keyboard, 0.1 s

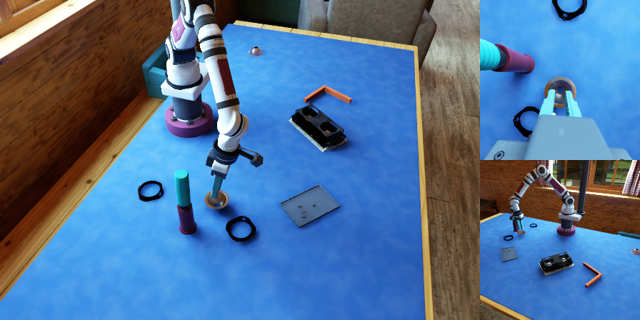R -63 747 631, -20 98 2, 24 3 97, 18. Camera 814, 0 71 71, 100 0 0

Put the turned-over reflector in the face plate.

> d1 e2 l3
